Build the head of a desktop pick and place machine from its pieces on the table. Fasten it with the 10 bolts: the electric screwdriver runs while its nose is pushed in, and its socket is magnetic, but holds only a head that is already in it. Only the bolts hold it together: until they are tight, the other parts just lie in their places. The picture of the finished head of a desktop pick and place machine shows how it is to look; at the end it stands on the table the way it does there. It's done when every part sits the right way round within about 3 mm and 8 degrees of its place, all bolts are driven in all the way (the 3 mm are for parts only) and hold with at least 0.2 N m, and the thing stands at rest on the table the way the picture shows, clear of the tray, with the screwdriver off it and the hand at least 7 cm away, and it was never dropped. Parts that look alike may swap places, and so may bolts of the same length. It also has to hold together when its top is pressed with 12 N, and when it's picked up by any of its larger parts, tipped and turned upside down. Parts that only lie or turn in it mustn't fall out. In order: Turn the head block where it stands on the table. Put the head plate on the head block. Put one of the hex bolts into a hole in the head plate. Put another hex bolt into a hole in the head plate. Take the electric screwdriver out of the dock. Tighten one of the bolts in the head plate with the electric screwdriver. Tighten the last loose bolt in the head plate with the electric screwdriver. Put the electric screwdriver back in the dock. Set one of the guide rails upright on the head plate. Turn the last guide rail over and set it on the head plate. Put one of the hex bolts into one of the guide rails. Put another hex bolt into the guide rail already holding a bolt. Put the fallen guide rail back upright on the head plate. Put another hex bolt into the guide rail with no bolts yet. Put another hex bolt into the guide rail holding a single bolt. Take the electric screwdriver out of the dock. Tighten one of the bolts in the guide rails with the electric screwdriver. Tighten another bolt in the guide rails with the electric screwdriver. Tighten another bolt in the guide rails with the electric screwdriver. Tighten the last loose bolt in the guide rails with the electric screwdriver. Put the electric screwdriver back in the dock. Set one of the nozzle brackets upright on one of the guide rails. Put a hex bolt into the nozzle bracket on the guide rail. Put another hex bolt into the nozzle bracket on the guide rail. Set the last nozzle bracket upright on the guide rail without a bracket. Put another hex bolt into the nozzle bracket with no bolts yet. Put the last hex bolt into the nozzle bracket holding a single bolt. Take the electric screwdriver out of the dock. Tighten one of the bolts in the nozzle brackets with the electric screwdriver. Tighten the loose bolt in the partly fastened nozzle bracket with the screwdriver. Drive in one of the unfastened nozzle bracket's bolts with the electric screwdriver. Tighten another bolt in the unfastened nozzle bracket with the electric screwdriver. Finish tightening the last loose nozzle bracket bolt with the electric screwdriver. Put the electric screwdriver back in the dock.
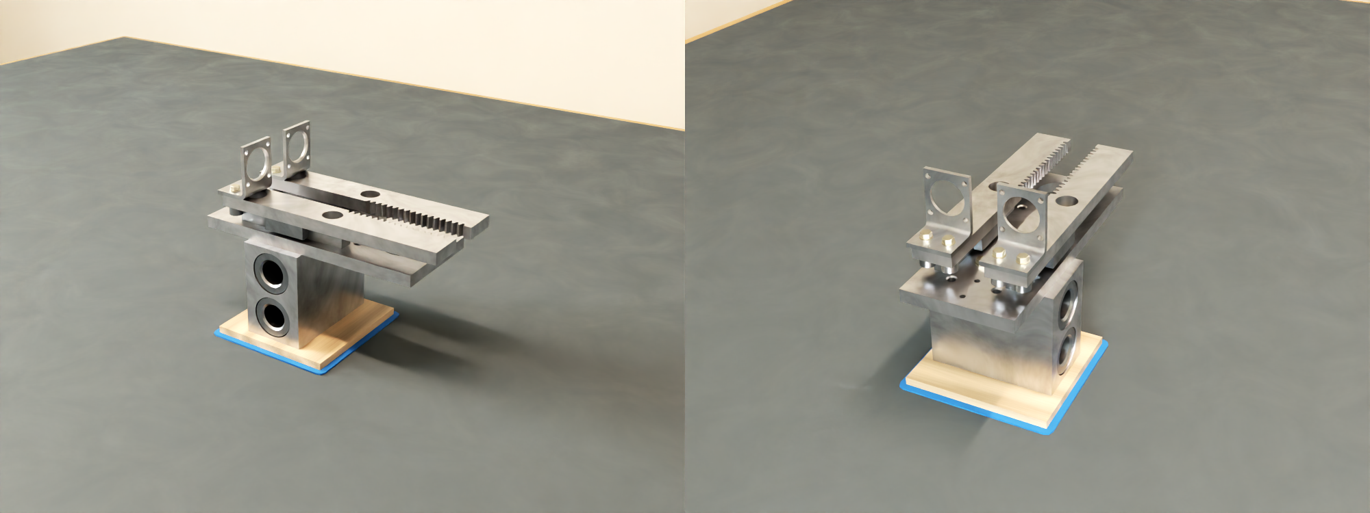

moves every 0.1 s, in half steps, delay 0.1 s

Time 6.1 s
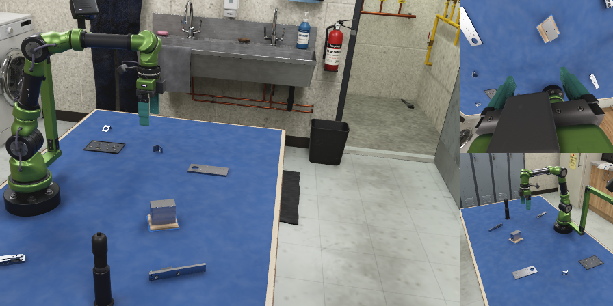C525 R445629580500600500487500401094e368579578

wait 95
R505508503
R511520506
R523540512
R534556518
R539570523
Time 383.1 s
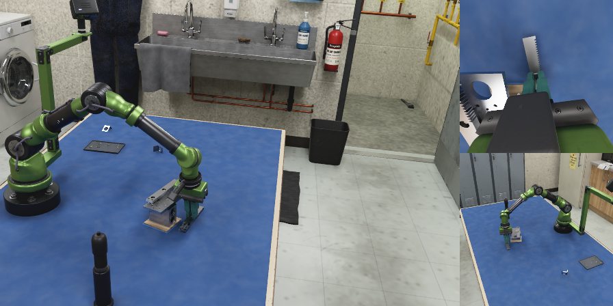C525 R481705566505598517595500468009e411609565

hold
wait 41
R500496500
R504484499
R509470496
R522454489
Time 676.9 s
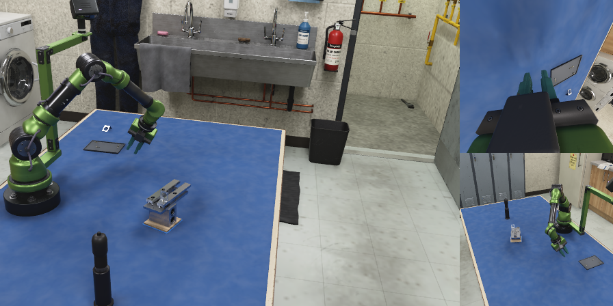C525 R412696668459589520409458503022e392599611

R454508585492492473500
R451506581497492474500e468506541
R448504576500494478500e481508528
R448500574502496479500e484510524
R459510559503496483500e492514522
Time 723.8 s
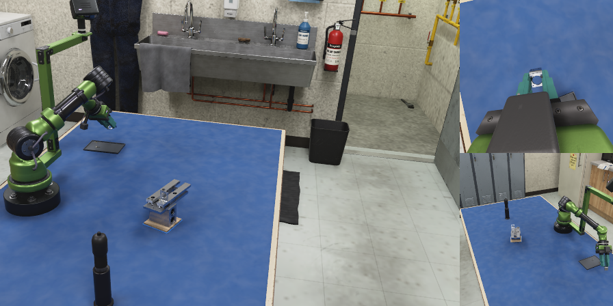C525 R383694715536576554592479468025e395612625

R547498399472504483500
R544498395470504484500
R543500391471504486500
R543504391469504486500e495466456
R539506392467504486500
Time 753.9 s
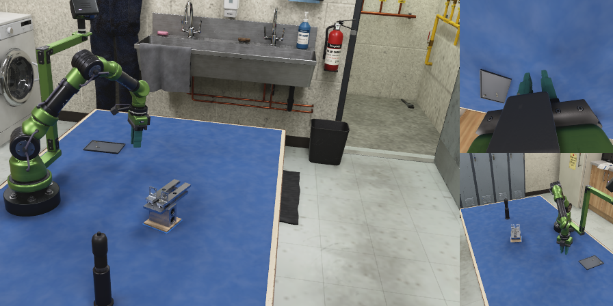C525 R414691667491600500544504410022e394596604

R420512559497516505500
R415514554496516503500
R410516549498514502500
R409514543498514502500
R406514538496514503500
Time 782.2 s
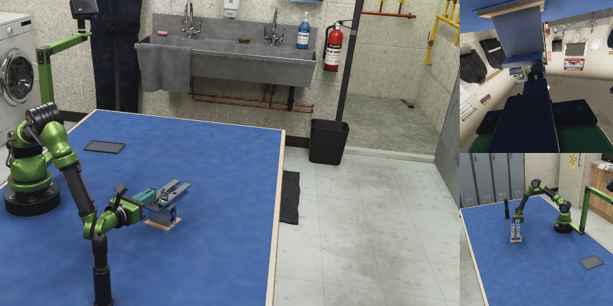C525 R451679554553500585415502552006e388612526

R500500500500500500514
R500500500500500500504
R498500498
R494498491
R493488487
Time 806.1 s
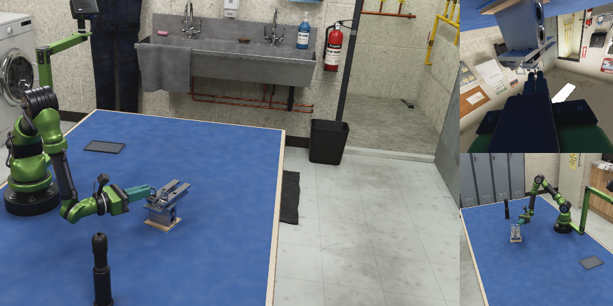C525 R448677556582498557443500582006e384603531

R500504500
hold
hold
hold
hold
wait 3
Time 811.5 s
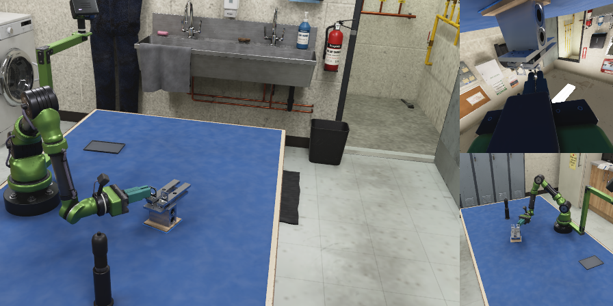C525 R448678556582499557443500582006e384603531

hold
R500504498
hold
R502502500
hold
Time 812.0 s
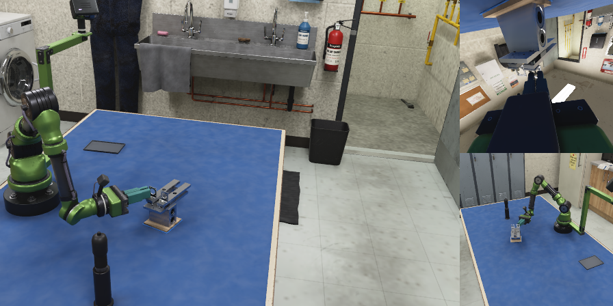C525 R448679556582499557443500582006e384604531

hold
hold
hold
hold
hold
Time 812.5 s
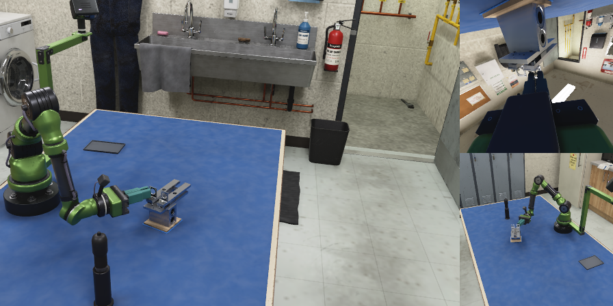C525 R448679556582499557443500582006e384604531

hold
hold
hold
hold
hold
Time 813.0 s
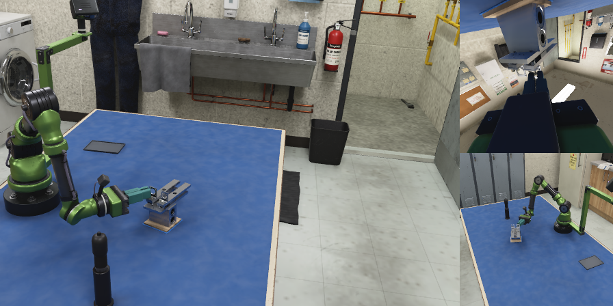C525 R448679556582499557443500582006e384604531

hold
hold
hold
hold
hold
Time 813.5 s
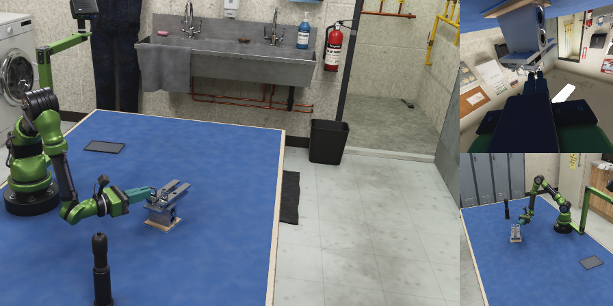C525 R448679556582499557443500582006e384604531

hold
hold
hold
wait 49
R498502500
hold
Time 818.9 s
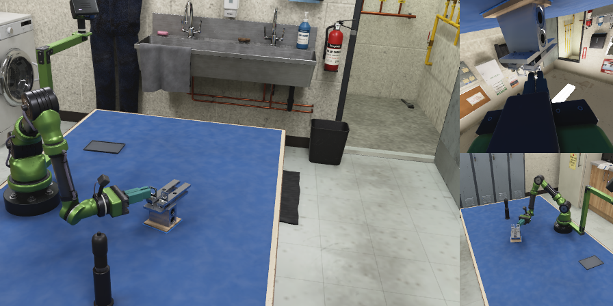C525 R448679556582499557443500582006e384604531

R500502500
R500504500
hold
R502502500
hold
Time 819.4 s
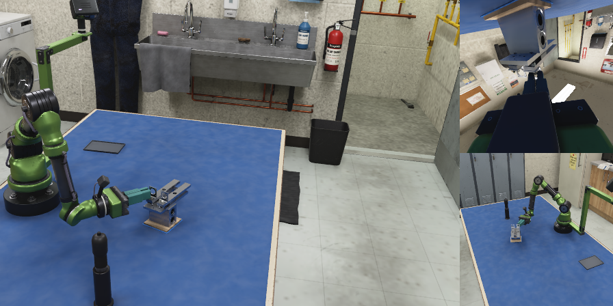C525 R448679556582499557443500582006e384604530

R500500500
R498500500
R498502500
R500502498
hold
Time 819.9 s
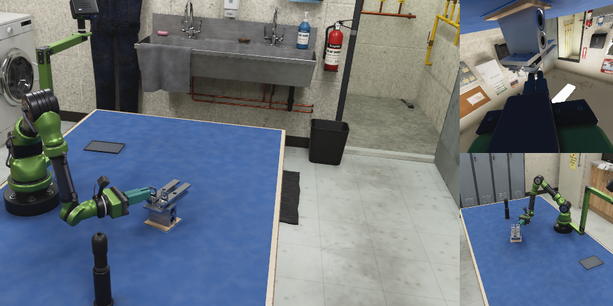C525 R448680556582499557443500583006e384604530

hold
hold
R500504500
R500502500500500500514
R500502502500500500504
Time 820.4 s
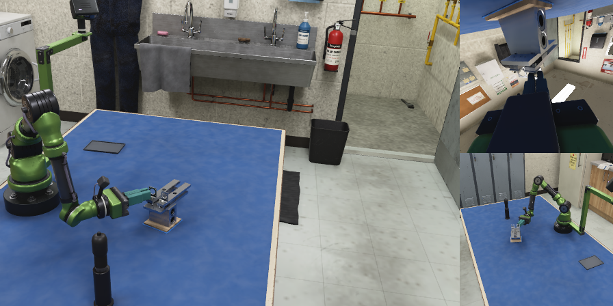C525 R448680555583499556444500583006e384605530

R498502500
R496500499
R489496496
R486478493
R486458491498498500500
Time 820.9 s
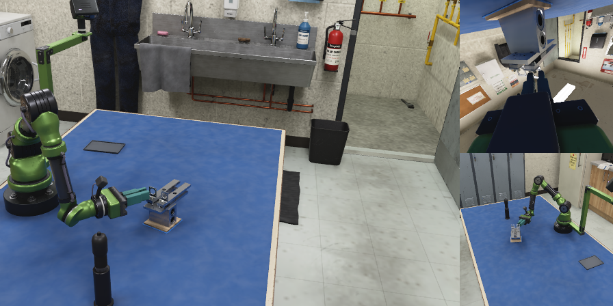C525 R446678555583499556444500583010e383603530

R485452489486492501500
R485458489473482499500
R485476487461472498500
R485496485451466498540
R485508477445464499540
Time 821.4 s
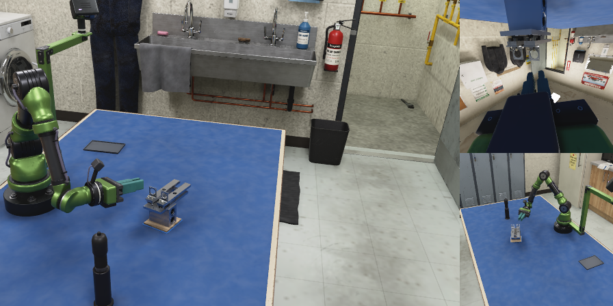C525 R443669551573513567432519570010e377594538

R485510466443464499540
R485510456443466501540
R485510448441468502539
R485506436441468502500
R485500426439470502500
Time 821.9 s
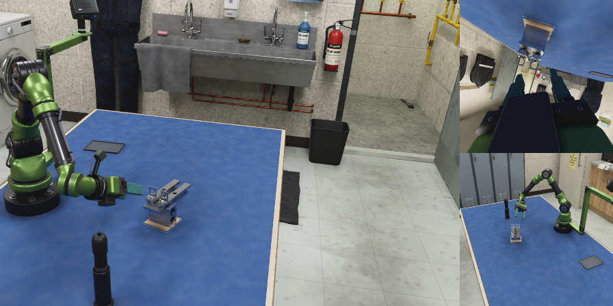C525 R438672540549552569415546526061e375589544

R485490415440472504500
R487478407440474504500
R488470398440476504500
R489466396442476506500
R487464396442480506500
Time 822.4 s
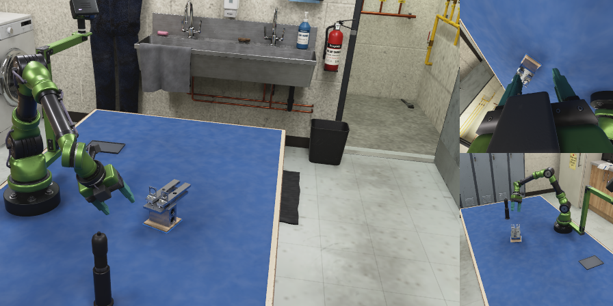C525 R434666512531588536413541473064e373586549

R488460398442482506500
R488454400444482507500
R488454400446484507500
R488458402446486507500
R488464409450486506500
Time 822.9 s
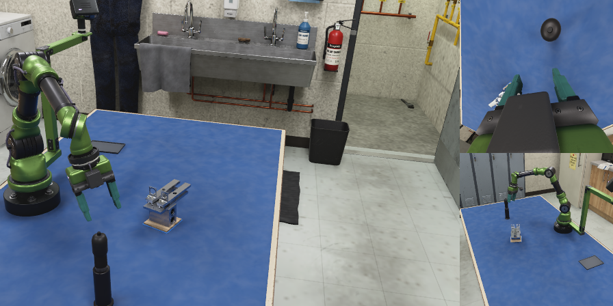C525 R431655487523597495418517446064e373585551

R496486429464490505500
R503512453478496502500
R507520476490498500500
R504514491
hold
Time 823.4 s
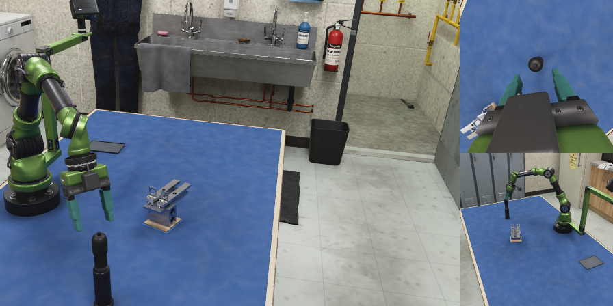C525 R431655473521594473421500438064e374586550

hold
hold
R500500500
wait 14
R502506498
R503518495
R506532491
R510548488
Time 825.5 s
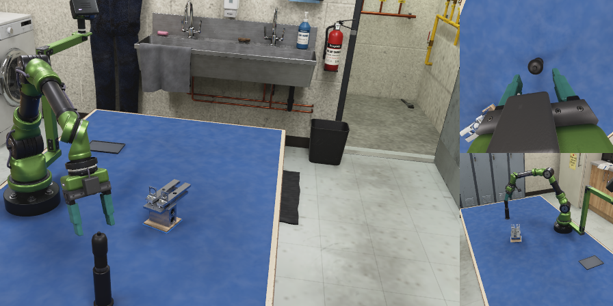C525 R432659472521594473421500439064e376587549

R511556485
R512556487
R512548489
R509538492
R505528493
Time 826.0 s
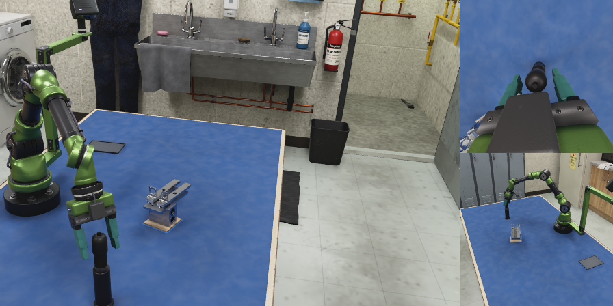C525 R435672468521594473421500439064e380592544

R503520495
R501510496
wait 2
R500500500500500500460
R500500500500500500460
R500500500500500500460
hold
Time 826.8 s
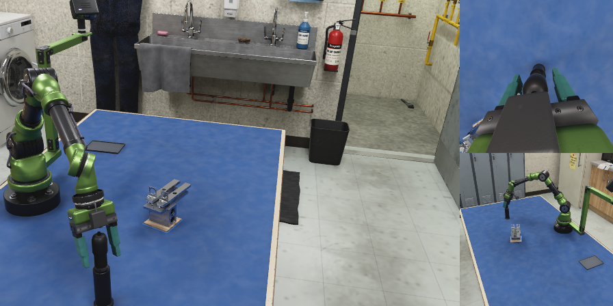C525 R435675468521594473421500439064e381593542

hold
R500500500500500500460
R500500500500500500460
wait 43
R500496500
R500486500
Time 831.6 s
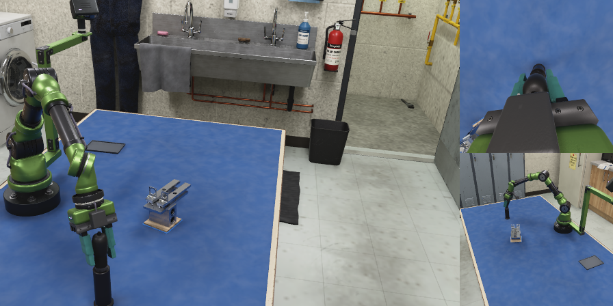C525 R435675467521594473421500439040e381593542

R502472498
R501460496
R501448496
R502434498
R504420501
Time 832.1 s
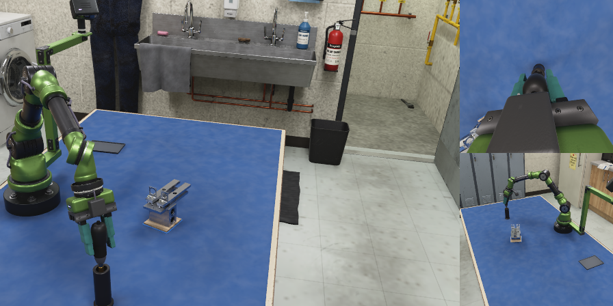C525 R435665467521594473421500439040e380592544

R504412499
R505414505
R511426522
R523442542500502502500
R538464566502502502500
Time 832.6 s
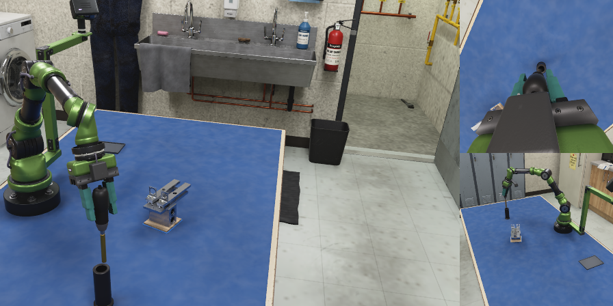C525 R437644470521594473421500439040e378589547

R548484584504502501500
R548492594504502501500
R544494595
R543494591502502500500
R543496589
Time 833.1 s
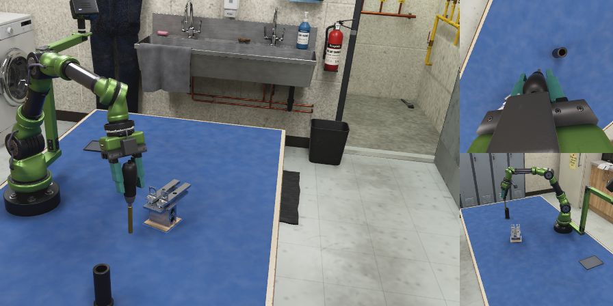C525 R451640496519595475420501441040e379585559

R537494592502502502500
R530490596500502502500
R526490597498502500500
R520492600
R513492604498502498500
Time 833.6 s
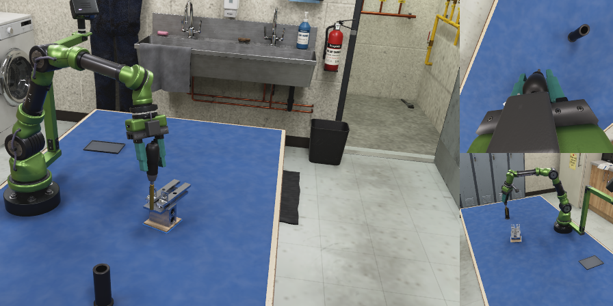C525 R459638522518595475418500442040e377583569

R508494600
R507502593498502498500
R505516576498502498500
R502530549
R500534522
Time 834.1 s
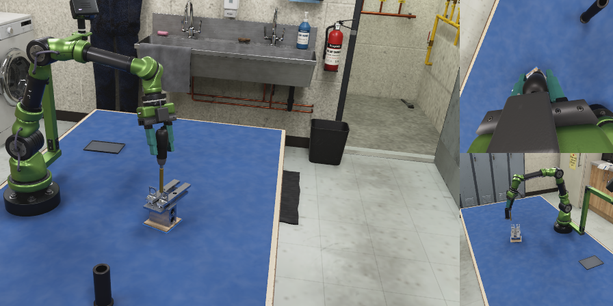C525 R460640544519594472417500444040e373581575

R500524508
R498512502
R500504500
hold
hold
hold
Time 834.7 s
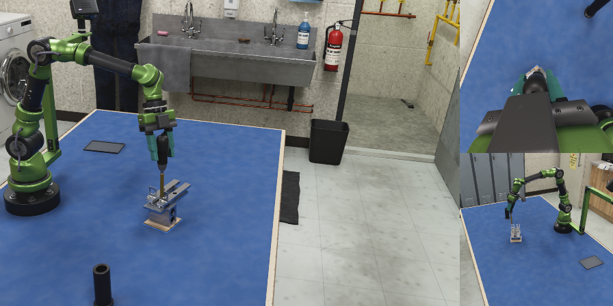C525 R460645545519594472418500443040e373581575

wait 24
R498500502
R500504508502500500500
R501508514504500499500
R500512510
R499512504
R500508502
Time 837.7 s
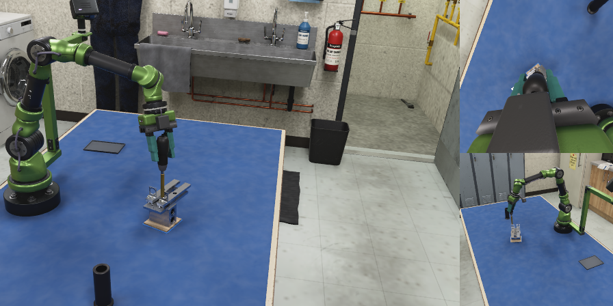C525 R460647547520594474417501444040e373581575

R500504502
hold
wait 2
R500498502
hold
R500500500
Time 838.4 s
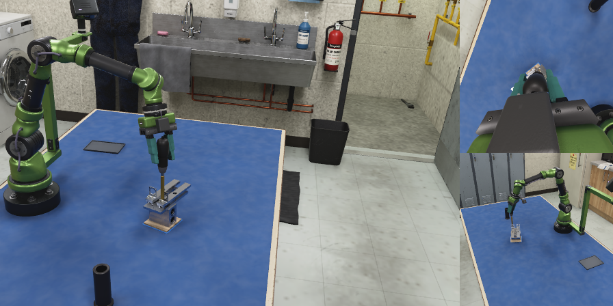C525 R460648548520594474417502444040e373581575

R500500498
hold
R500498498
R502498498
R500498500
R501498504
